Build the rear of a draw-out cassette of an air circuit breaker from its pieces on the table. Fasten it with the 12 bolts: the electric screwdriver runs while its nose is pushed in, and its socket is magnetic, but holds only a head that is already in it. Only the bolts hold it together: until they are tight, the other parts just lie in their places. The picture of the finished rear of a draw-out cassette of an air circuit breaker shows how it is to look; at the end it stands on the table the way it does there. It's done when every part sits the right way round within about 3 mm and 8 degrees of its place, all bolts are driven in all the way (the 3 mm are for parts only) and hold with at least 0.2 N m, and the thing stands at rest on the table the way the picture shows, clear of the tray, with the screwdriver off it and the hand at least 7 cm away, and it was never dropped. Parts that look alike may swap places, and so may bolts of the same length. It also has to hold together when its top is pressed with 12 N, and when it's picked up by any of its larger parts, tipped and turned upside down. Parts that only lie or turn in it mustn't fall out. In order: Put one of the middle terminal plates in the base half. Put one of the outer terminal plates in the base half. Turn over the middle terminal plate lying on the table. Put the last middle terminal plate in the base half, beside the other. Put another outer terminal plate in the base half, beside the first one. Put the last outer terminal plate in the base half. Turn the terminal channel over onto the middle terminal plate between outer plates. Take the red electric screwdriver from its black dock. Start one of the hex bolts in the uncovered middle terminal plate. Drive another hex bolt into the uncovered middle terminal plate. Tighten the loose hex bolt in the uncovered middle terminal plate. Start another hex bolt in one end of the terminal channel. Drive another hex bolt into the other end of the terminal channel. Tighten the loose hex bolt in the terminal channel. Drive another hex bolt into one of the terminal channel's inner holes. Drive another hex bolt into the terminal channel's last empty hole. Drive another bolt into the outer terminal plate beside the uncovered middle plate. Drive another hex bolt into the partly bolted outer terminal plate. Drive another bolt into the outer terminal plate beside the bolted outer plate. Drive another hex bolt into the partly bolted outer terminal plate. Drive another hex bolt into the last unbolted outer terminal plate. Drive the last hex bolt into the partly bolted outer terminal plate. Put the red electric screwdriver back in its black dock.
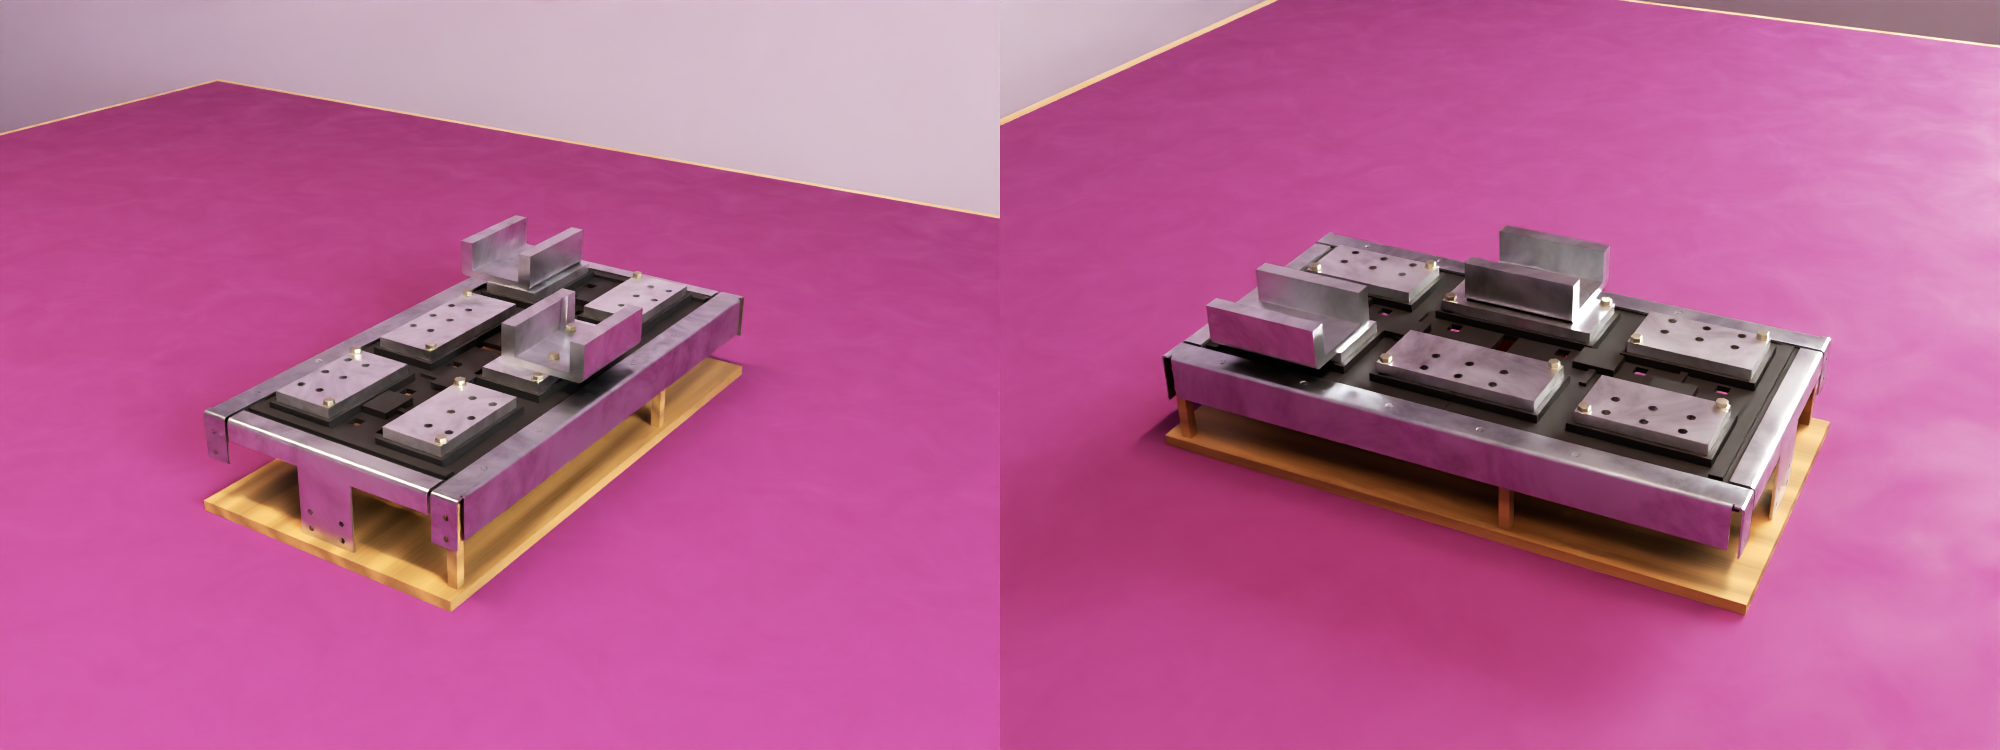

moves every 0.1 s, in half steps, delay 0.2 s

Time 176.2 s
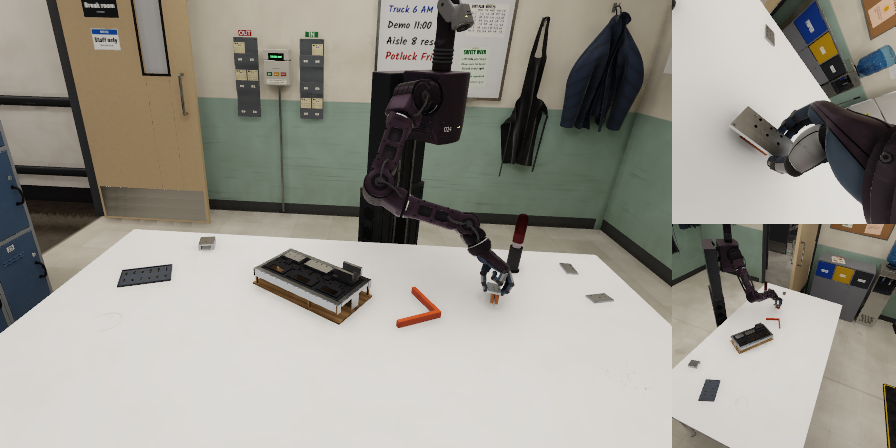C524 R614660487497598480593496463031t512519604i520562605m505562605r491536547l482535543e532598523

R497504495517500492500
R497502497511500495500
R500500498507500496500
hold
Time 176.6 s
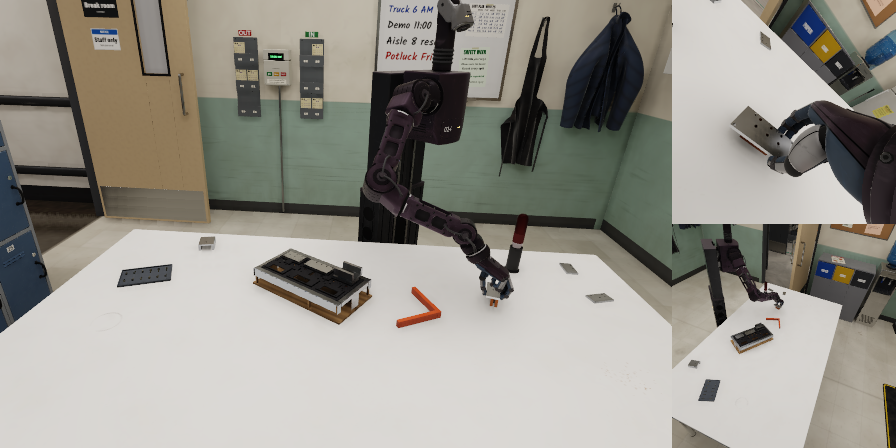C524 R613662485503600495592496462031t512519604i520562605m506563605r491536547l482535543e532594518

R500498502500500500500
hold
hold
hold
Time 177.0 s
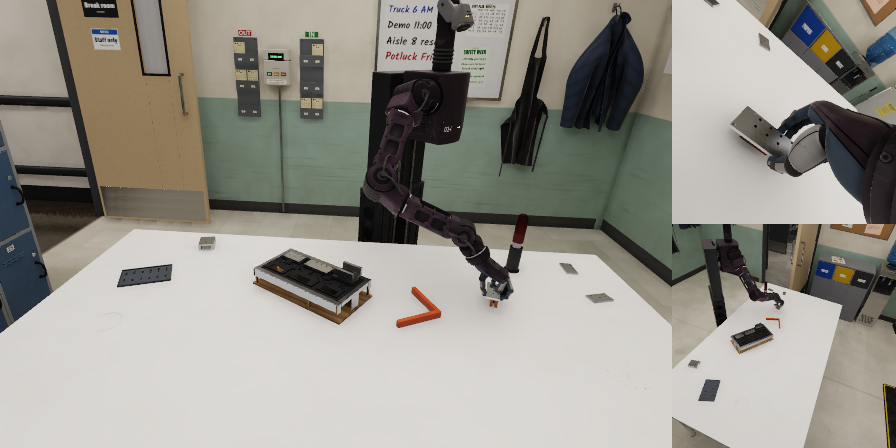C524 R613662485504600497592495462031t512519604i520562605m506563605r491536547l482535543e532593517

Rt501512498i500493499m500494499
Rt500502500i500499500m500499500
Rt500498500i500502500m500502500
R500498502t500497500i500504500m500504500
Rt500491500i500508500m500508500r500499501l500500501
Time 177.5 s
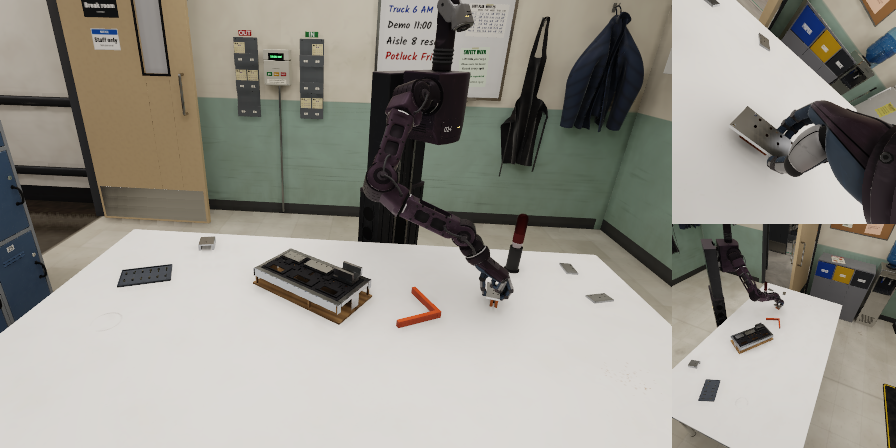C524 R613662485504600497592495462032t512518605i520563605m506563605r491536547l482535543e532593517

Rt500491500i500507500r500500503l501498502
Ri500503500m500503500r500498505l500498504
Rr500499503l500499503
Rr500498503
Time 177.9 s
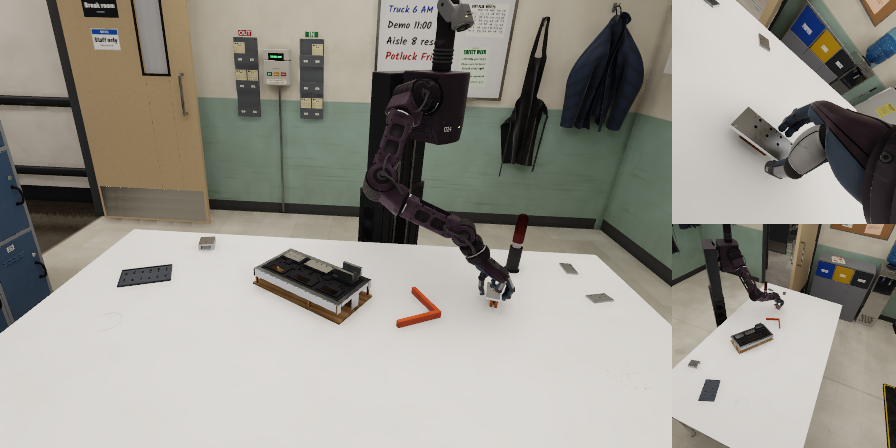C524 R613662485504600497592495462047t512510605i520570605m506570605r492536548l482534544e532593517

Rr500499503l500500501
Rl500500501
Rr500500502l500500501
Rl501500503
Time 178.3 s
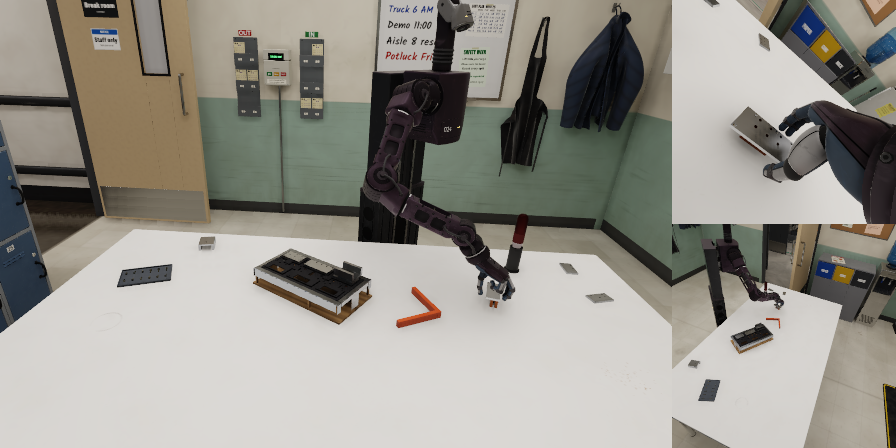C524 R613662485504600497592495462050t512508605i520570605m506571605r492533553l482533547e532593517

Rr500500501
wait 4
Rt500501500
R504498507t501506500i500497500m499497500r500500499l500500499
R505496513500500502500t501510499i500495500m499495499r500500498l500500498
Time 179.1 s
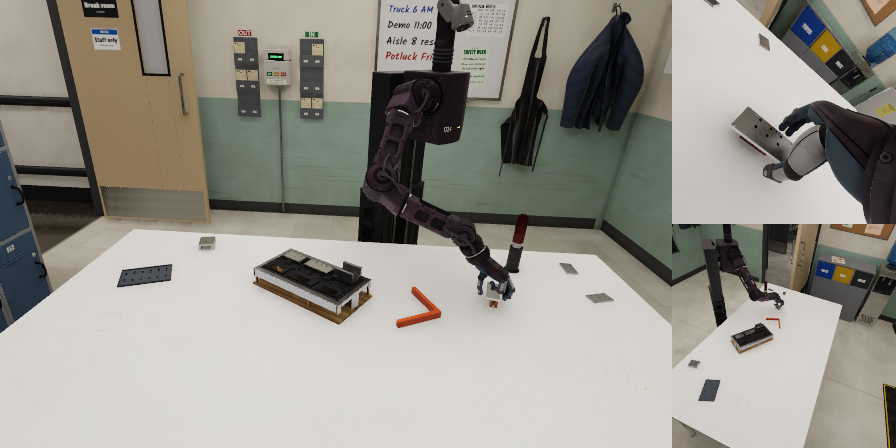C524 R613662485504600497592495462050t512508605i520570605m506571605r492533555l482533550e532593517

R509492520t501500500i499500500m499500500r500500501l500500501
R511490522500500502500t500496500i500502500m500502500r500500501l500500501
R511492520
R508494515
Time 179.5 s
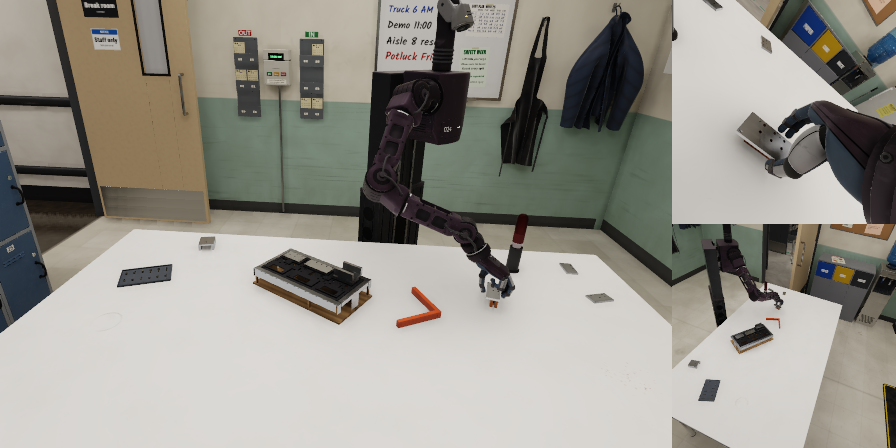C524 R614661488503600497592496462043t513513604i519568605m505568605r492533555l482533550e532593517

R504496509
hold
hold
hold
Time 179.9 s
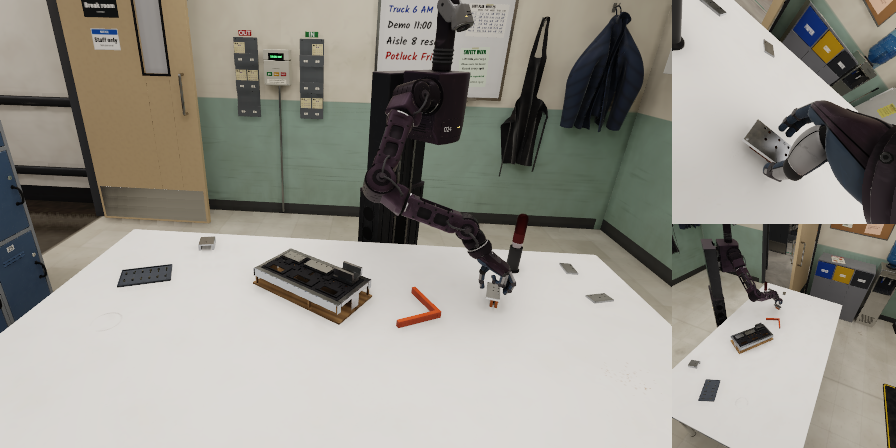C524 R615660490502600497592497462048t513509604i520569605m505570605r492533555l482533550e532594518

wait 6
R502500501500500502500
R502504501
R502506501
R500506500
R500506500
R500506500
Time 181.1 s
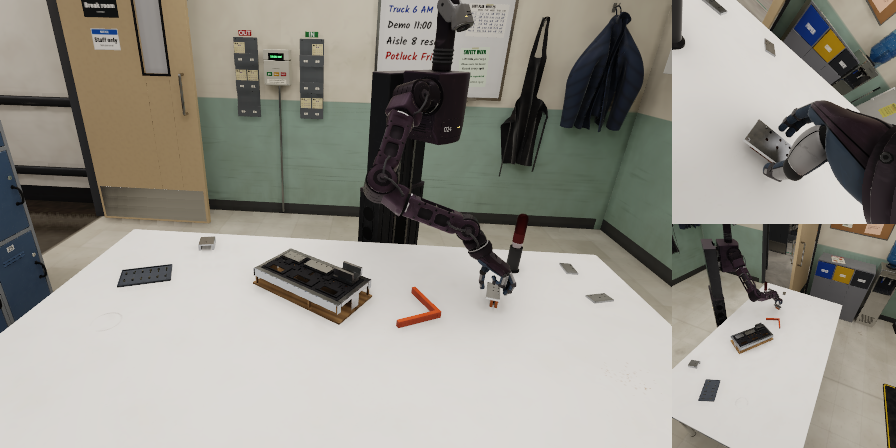C524 R615660490501600497593498462048t513509604i520569605m505570605r492533555l482533550e532595518

R500506502
R500504502
hold
hold
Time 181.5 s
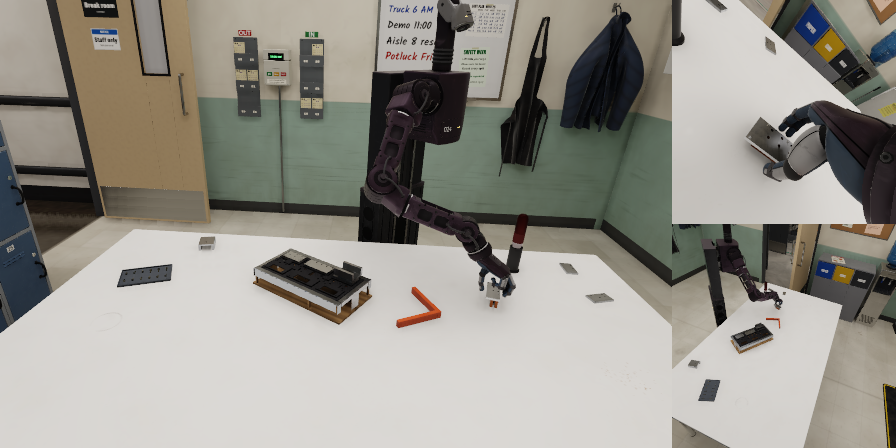C524 R615662490501600498592498462048t513509604i520569605m505570605r492533555l482533550e533595519

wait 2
Rt500501500
Rt500507500i500497500m500497500
Rt501516498i499493499m500493499r500500498l500500498
Rt501523496i499488499m500489498
Rt501516497r500500497l501500498
Rt499494501i501501501m500500501r500500501l500500501
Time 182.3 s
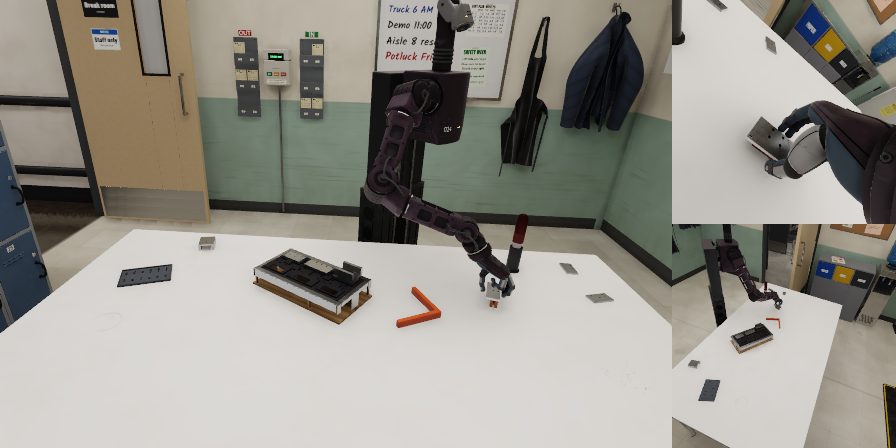C524 R615662490501600497593498462038t513516604i520566605m505567605r492533555l482533550e533595519

Rt499498500i501500500l500500502
Rt500505499i500498500m500499500l500500501
Rt501513498i499494499m500495499r500501498l500500498
Rt502523494i499489498m500490497r500500497
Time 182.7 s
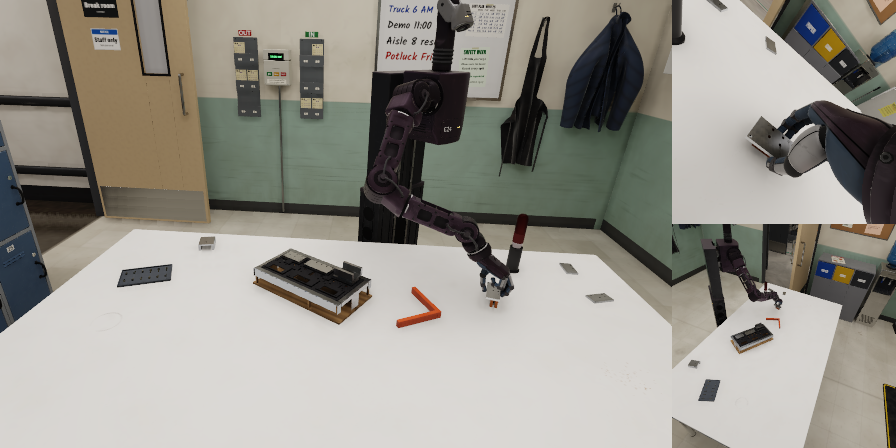C524 R615662490502600497592498462035t513516604i520564606m505564605r492533554l482533549e533595519

Rt503531489i499484496m500485495
Rr500500498l501501498
Rt503531488i498483496m499484495r500500498
Rm499485495r500500498l501501498
Rr500500498l500500498
Rr500500498
Rr500501498l500500498
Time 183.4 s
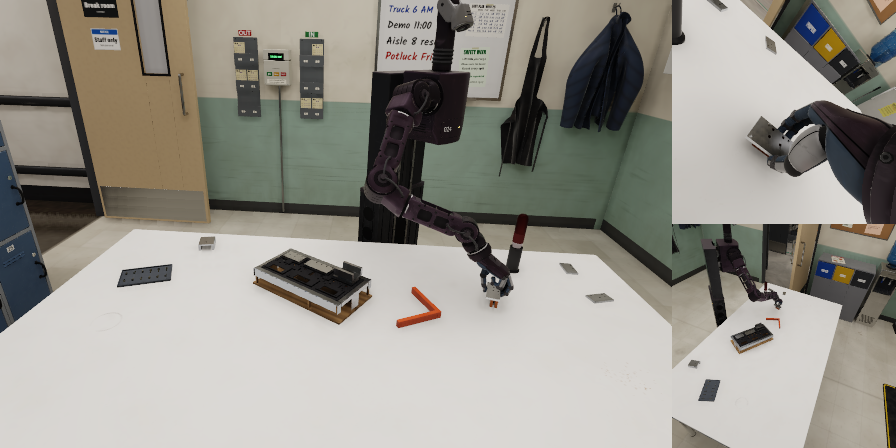C524 R615662490501600497592498462030t513519604i520562605m505562605r492534550l483534545e533595519

hold
Rl500501499
Rr500501499
hold
hold
Rr499501499
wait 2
R502498501
R502494501
R502488501
R502482501
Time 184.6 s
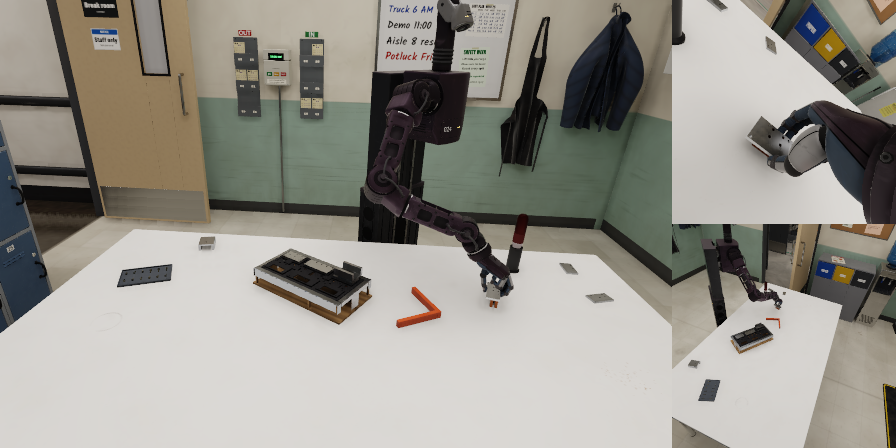C524 R615662490501600497593498462030t513519604i520562605m505562605r491536547l482535543e533595519

R502480501
R500478502
R500478502
R500482502
